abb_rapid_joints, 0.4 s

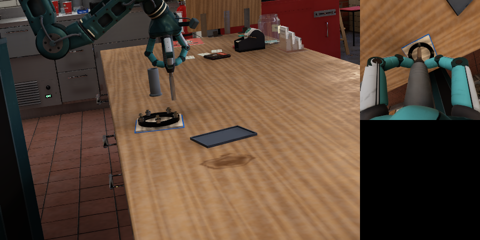R joints -27 7 116 18 -86 155, 405 204 926, 1 0 -100, -55 -83 -1, 25, tips 0 -23 136, 17 10 136, -17 10 136. Torso joints 744. Base. Camera 995 -1219 1194, -36 89 -27, 93 35 -11
MoveAbsJ [-27.2,7.4,115.5,18.0,-86.4,155.5], vmax, fine, tool0;
g_MoveTo 24.8;
Set_thumb [0.0,-23.0,135.6];
Set_index [16.7,9.7,136.0];
Set_middle [-17.1,9.9,135.8];
Set_torso [743.7];
Set_base [0.0,0.0,0.0];

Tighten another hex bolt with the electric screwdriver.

MoveAbsJ [-17.8,3.4,118.3,35.1,-93.8,133.2], vmax, fine, tool0;
g_MoveTo 10.1;
Set_thumb [0.0,-9.3,125.4];
Set_index [-3.3,-1.3,119.0];
Set_middle [1.9,5.8,122.8];
